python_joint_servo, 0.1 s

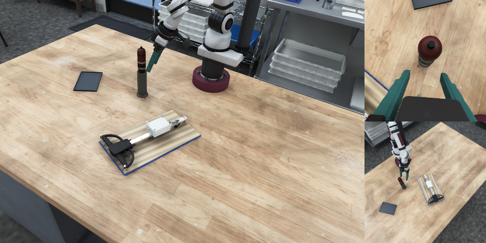R joints 16 4 139 -46 37 82, 254 -153 914, 8 -35 -93, -97 -23 0, 56. Camera 1030 378 1448, -68 -33 -66, -50 86 8
arm.servo_j([0.283, 0.074, 2.424, -0.805, 0.643, 1.431])
arm.gripper.move(0.056)

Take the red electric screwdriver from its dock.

arm.servo_j([0.297, 0.081, 2.423, -0.808, 0.631, 1.427])
